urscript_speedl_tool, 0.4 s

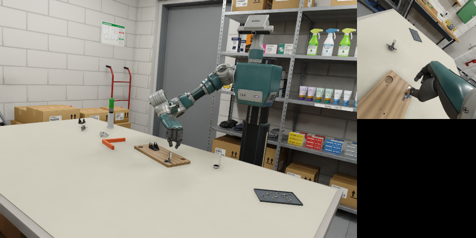R 9 329 1179, 3 100 -4, 70 -5 -72, 10, tips 15 29 124, 15 64 125, 6 43 74, -10 40 66, -21 39 60. Base. Camera 420, 2 18 98, 100 -9 0

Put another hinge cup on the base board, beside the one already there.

speedl(in_tool([0.080, 0.086, -0.003, 0.01, 0.02, -0.94]), a=5)
rq_move(229)
set_thumb([0.000, 0.000, 0.000])
set_index([0.000, 0.003, 0.000])
set_middle([0.000, 0.000, 0.000])
set_ring([0.000, 0.000, 0.000])
set_little([0.000, 0.000, 0.000])
set_base([0.000, 0.000, 0.000])
